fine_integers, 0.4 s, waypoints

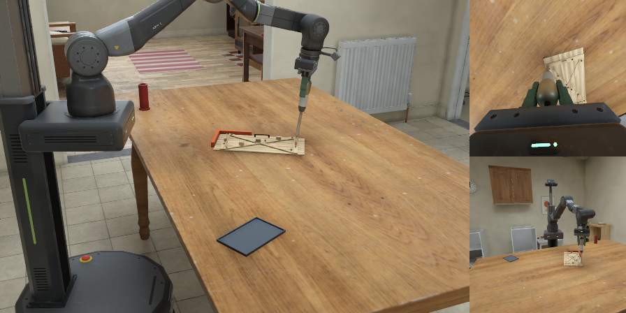R 752 176 944, -10 3 -99, -35 -94 1, 34. Base. Camera 452 -1508 1420, 3 92 -39, 100 -3 0
75163,17632,94358,-30754,5557,1619,3417,0,0,0

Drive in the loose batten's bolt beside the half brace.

75121,17660,93928,-30746,5581,1627,143,-10,-7,-2
